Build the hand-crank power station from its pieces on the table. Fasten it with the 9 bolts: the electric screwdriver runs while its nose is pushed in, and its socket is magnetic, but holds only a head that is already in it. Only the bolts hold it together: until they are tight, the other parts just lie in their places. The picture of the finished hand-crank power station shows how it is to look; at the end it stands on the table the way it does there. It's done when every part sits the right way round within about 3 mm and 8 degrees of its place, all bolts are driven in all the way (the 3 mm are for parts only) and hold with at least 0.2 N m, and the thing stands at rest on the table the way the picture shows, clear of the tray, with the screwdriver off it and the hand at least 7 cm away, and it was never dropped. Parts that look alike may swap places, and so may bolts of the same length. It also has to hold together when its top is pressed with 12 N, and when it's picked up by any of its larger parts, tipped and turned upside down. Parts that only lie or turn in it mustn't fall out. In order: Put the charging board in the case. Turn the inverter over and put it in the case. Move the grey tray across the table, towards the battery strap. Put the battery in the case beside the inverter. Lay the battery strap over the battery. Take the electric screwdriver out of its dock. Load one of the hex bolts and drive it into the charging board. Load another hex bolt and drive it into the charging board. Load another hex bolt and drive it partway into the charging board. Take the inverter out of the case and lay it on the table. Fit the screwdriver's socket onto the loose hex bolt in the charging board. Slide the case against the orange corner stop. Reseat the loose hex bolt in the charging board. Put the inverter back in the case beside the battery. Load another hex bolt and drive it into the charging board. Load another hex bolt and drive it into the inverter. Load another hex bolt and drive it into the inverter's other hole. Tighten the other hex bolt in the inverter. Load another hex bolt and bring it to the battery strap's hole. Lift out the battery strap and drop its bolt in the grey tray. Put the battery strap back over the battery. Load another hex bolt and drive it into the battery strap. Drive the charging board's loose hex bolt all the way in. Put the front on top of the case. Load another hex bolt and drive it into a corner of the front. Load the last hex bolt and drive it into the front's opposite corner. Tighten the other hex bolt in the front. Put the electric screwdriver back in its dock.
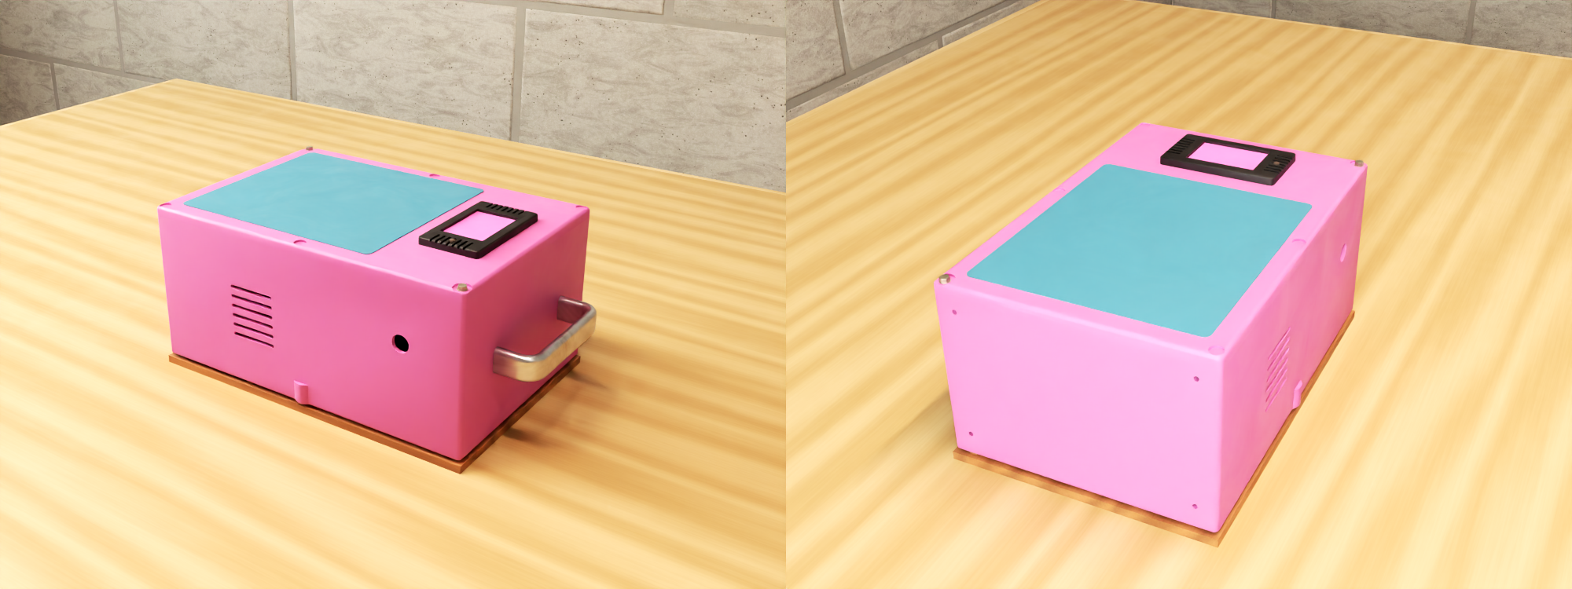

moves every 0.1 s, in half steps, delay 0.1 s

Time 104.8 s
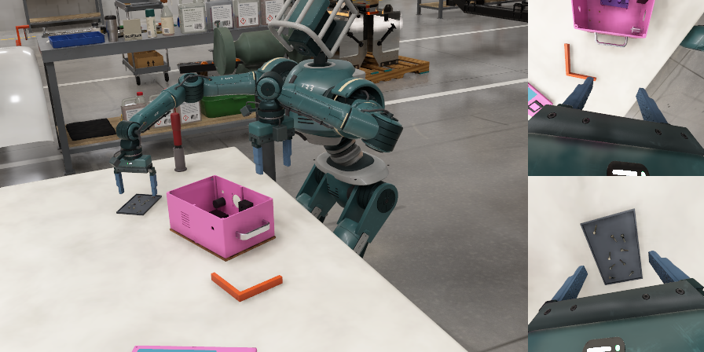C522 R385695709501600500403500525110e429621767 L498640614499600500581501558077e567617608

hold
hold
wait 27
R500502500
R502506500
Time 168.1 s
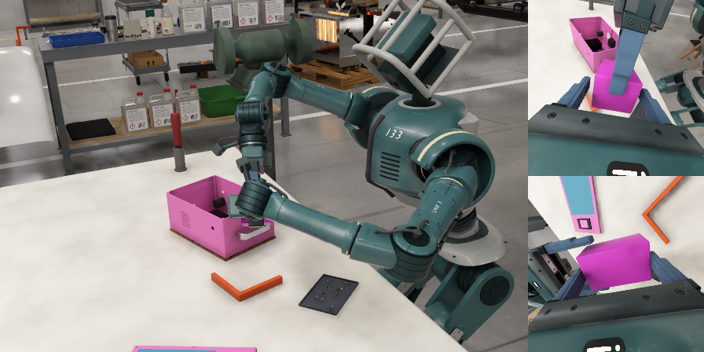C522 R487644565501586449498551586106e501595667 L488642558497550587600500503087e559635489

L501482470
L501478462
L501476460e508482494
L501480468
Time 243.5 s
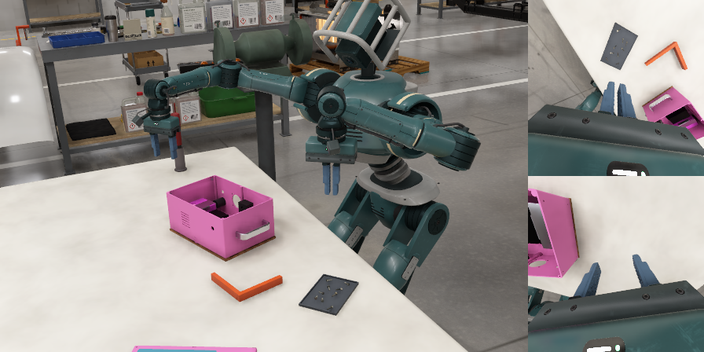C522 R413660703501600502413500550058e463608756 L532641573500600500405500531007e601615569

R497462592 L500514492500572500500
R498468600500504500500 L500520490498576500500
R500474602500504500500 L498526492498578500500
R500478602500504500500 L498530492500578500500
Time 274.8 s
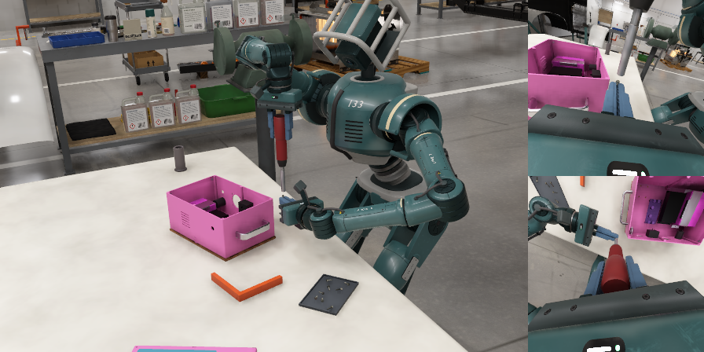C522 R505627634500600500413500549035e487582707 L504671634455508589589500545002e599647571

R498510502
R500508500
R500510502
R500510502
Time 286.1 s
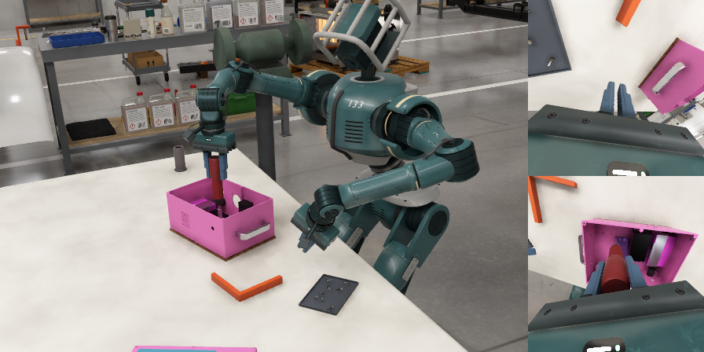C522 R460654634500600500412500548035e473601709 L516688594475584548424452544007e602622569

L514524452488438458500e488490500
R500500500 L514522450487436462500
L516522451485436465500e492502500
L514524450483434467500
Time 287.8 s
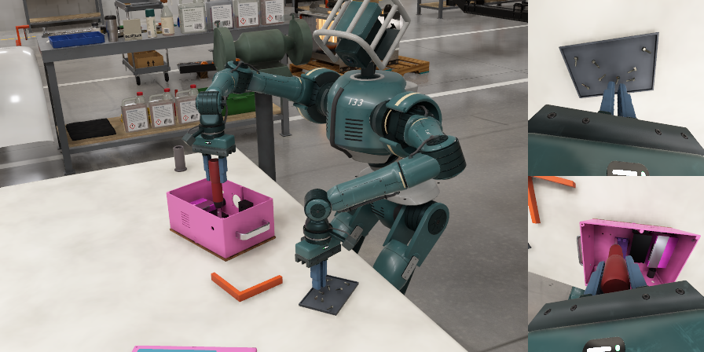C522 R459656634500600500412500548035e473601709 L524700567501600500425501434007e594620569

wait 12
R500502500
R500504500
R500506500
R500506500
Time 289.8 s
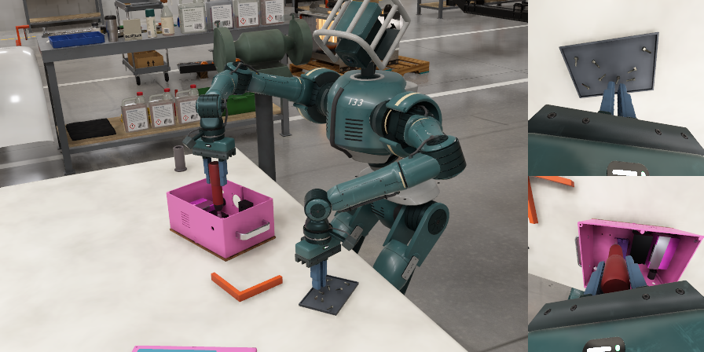C522 R459658634500600500412500548035e472602709 L524700567501600500425501434007e594620569

R500502500
R500504500
R500504500
R500504500
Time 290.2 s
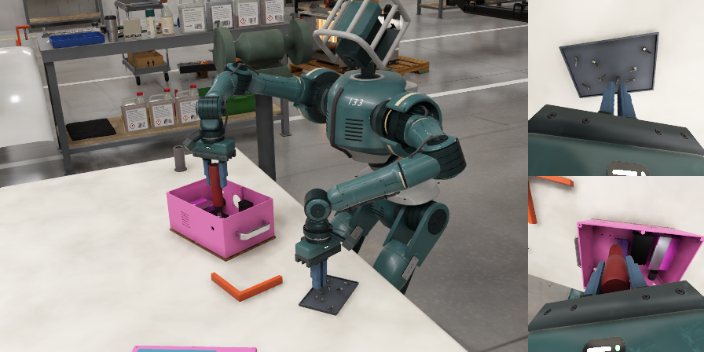C522 R459659634500600500412500548035e472602709 L524700567501600500425501434007e594620569

hold
R502502502
R502502502
R502504500
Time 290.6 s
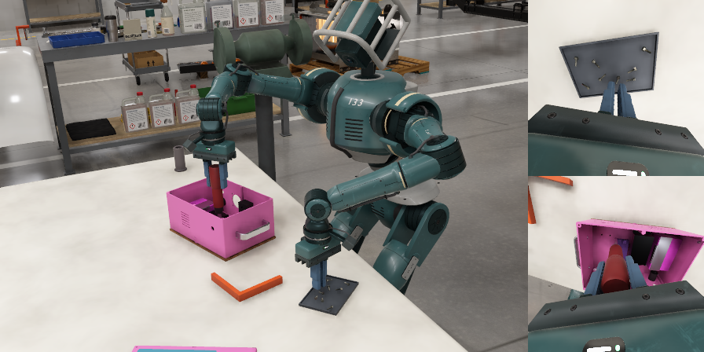C522 R459660634500600499412500548035e472603709 L524700567501600500425501434007e594620569

R500504500
R500498500
hold
hold
hold
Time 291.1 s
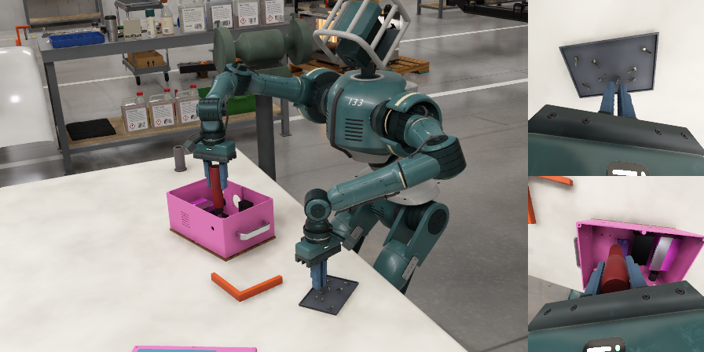C522 R459660634500600499412500548035e472603709 L524700567501600500425501434007e594620569

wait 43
R500502500
R500506500
R500510500
hold
hold
hold
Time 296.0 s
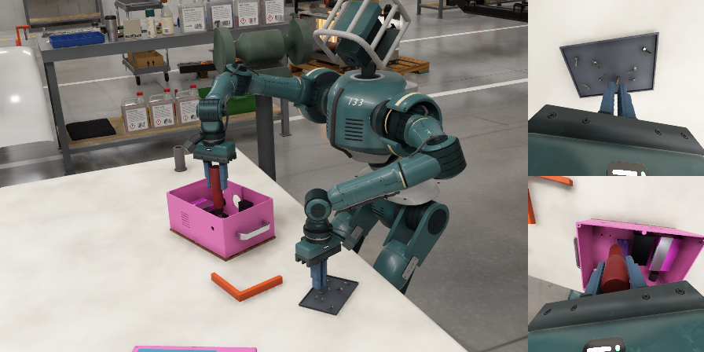C522 R459661634500600499412500548035e472603709 L524700567501600500425501434007e594620569

R500508500
hold
hold
R500508500
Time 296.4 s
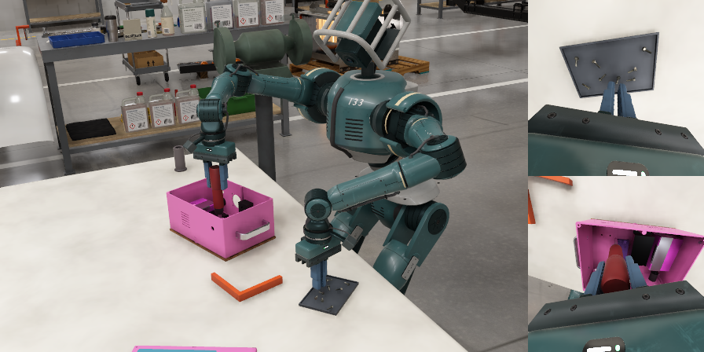C522 R459661634500600499412500548035e472603709 L524700567501600500425501434007e594620569

hold
hold
R500510500
hold
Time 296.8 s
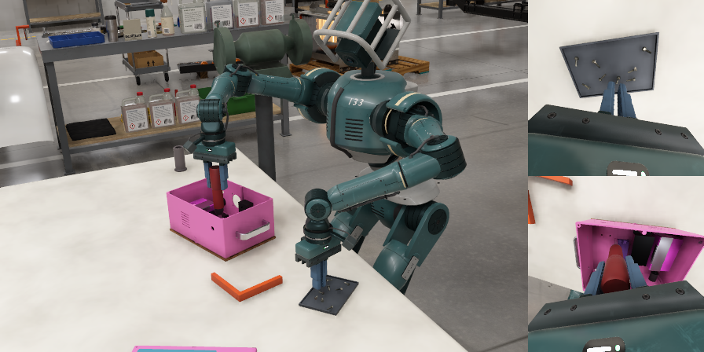C522 R459661634500600500412500548035e472603709 L524700567501600500425501434007e594620569

R500508502
hold
R500508500
hold
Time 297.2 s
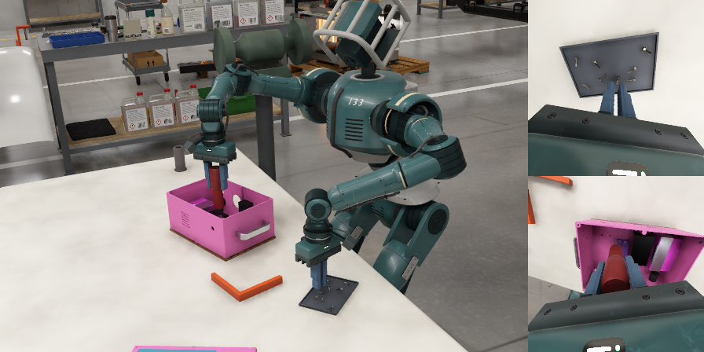C522 R459661634500600499412500548035e471603710 L524700567501600500425501434007e594620569

hold
hold
hold
hold
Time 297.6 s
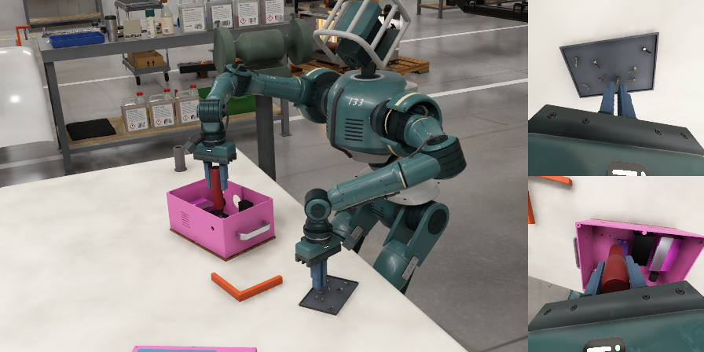C522 R459661634500600499412500548035e472603709 L524700567501600500425501434007e594620569

R500510500
hold
hold
hold
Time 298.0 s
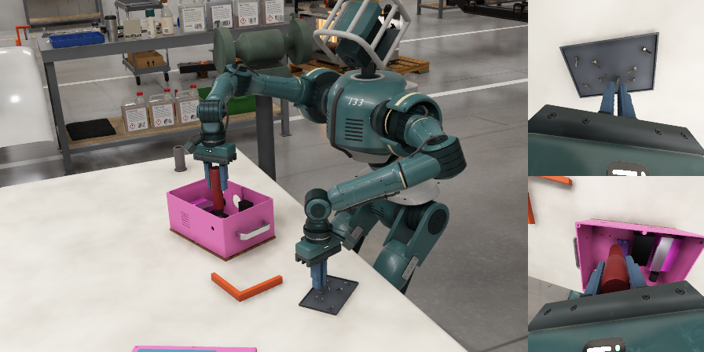C522 R459661634500600499412500548035e471603709 L524700567501600500425501434007e594620569

hold
hold
Re486542503
hold
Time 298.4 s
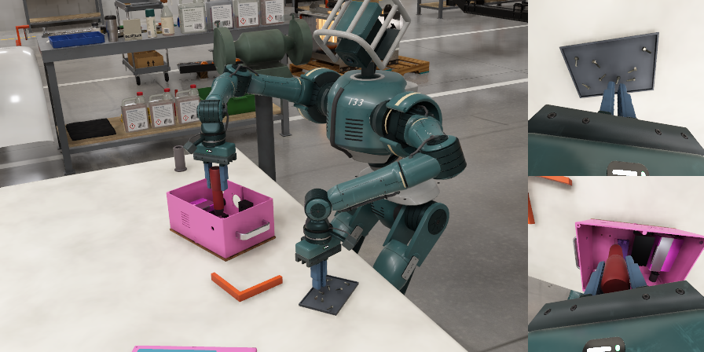C522 R459661634500600500412500548035e471603709 L524700567501600500425501434007e594620569

hold
hold
L500502500
L500504500500502500500
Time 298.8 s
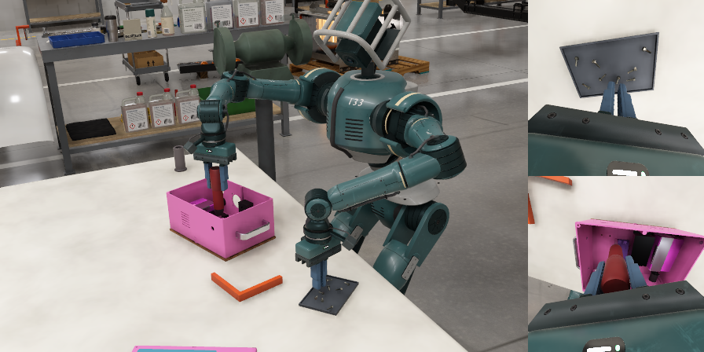C522 R459661634500600499412500548035e470608710 L524700567501600500425501434007e594620569

L500508500500506500500
R500508502 L500512500500508500500
L500514500500506500500
R500508500 L500514500500504500500
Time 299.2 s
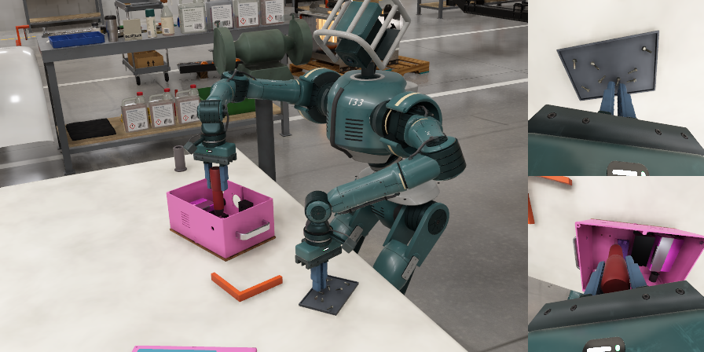C522 R459662634500600499412500548035e470608710 L524701567501600500422501437007e594620569

R500508500 L500514500500504500500
L500510500
hold
L500502500500500500493
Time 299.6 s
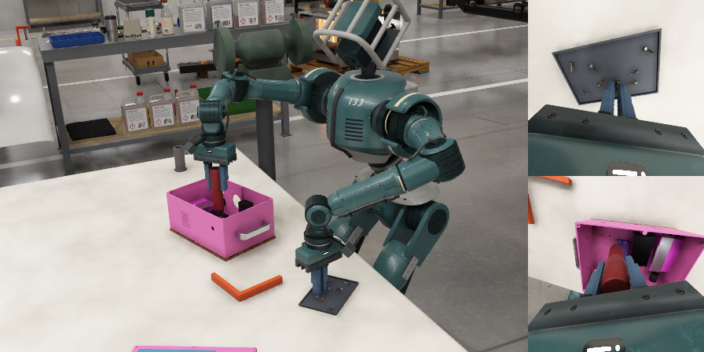C522 R459662634500600499412500548035e470608710 L524704567501600500421501439007e593621568

R500510500
hold
hold
hold
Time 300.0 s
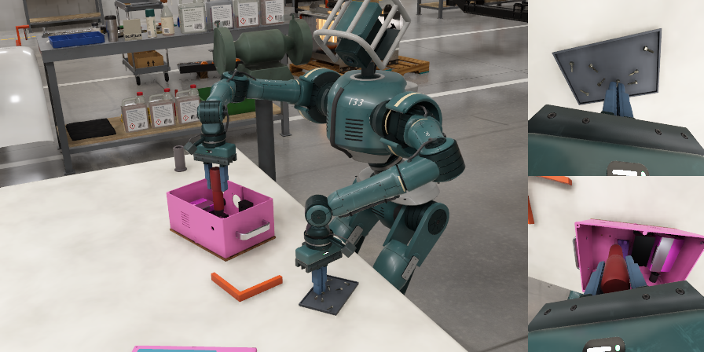C522 R459662634500600499412500548035e470608710 L524704567501600500421501439002e593621568

L500498498
L500492498
L498484498
L498478500
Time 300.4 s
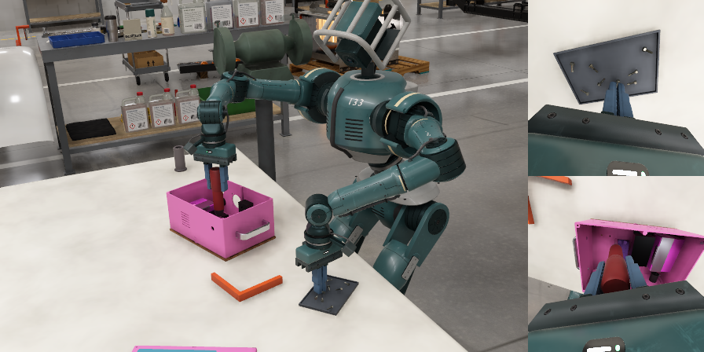C522 R459662634500600500412500548035e470608710 L524702567501600500421501439002e594621568

L500482500
L500488500
L498494500
hold
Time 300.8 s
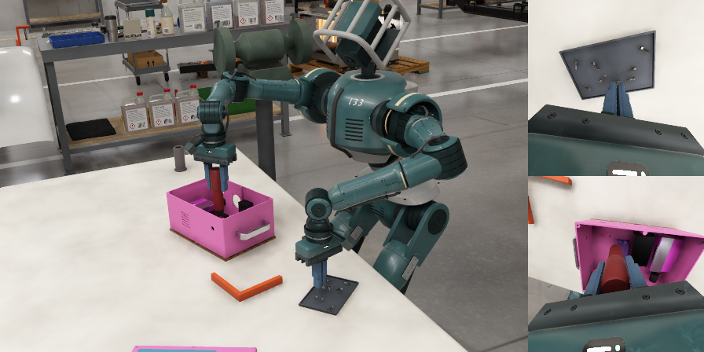C522 R459662634500600499412500548035e470608709 L524699567501600500421501439002e595620569

hold
L500500500
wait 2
R500506502
R500498500
R502494500
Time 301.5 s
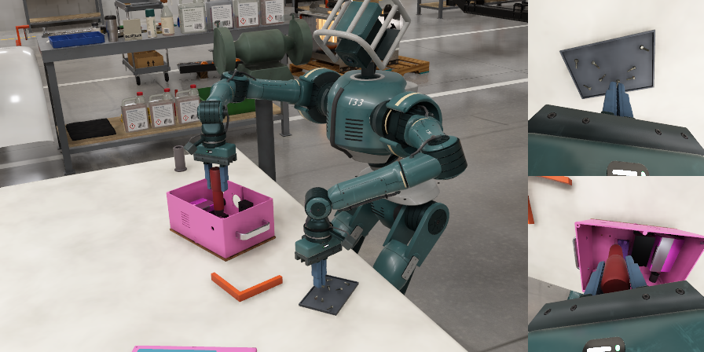C522 R459662634500600499412500548035e470608710 L524699567501600500421501439002e595620569

hold
hold
hold
hold
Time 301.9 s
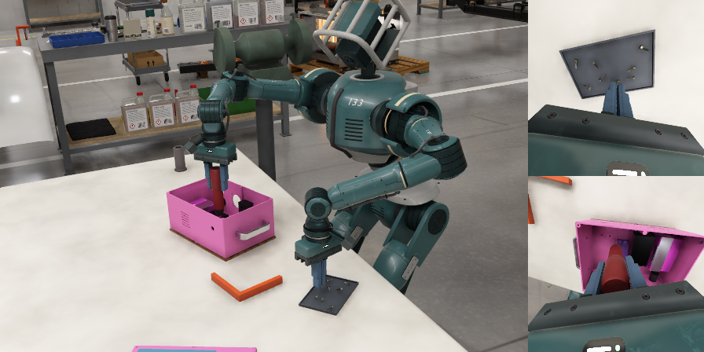C522 R460661634499600500412500548035e470608710 L524699567501600500421501439002e595620569

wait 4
R500500500
R500504500
R502508500
R502510500
hold
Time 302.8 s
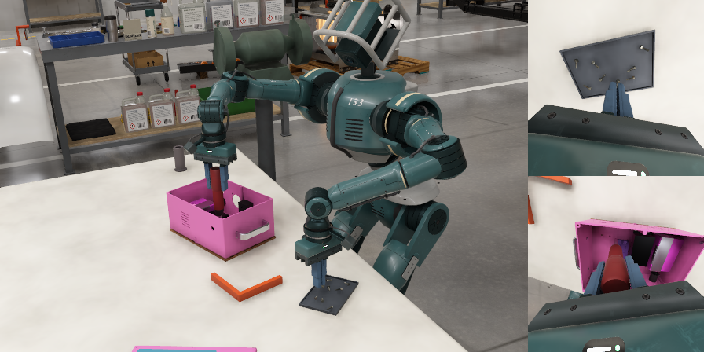C522 R460662634499600500412500548035e470608709 L524699567501600500421501439002e595620569

R500508500
hold
hold
R500508500
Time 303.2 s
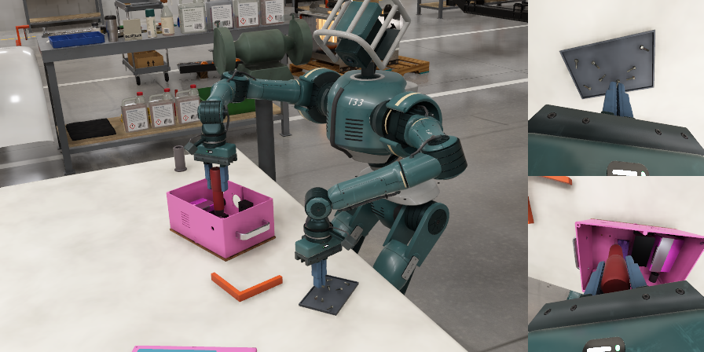C522 R460662634499600500412500548035e470608709 L524699567501600500421501439002e595620569

hold
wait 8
Re494522502
hold
R500510502
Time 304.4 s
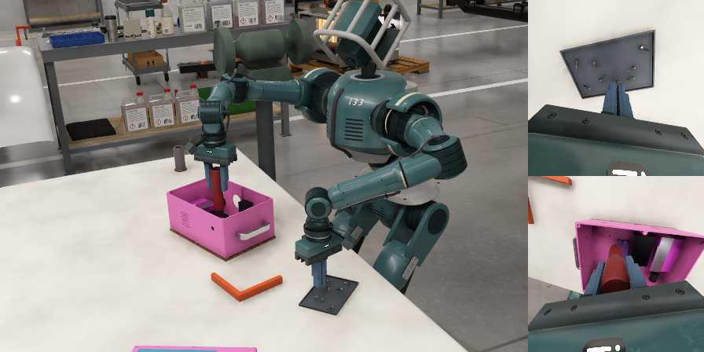C522 R460662634499600500412499548035e469610709 L524699567501600500421501439002e595620569

hold
hold
R500508500
R500506500 L498500502500504500500
R500502500 L498498506504512502500
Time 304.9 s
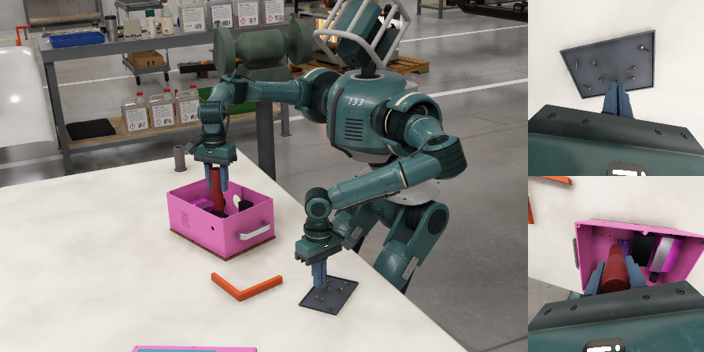C522 R460662634499600499412500548035e469611710 L524699567501600500421501439002e595620569

R502494502 L495494516510524506500
R502482500 L493492528516542513500
R500462500 L491488538519556517500
R500438498 L490484544521564521500
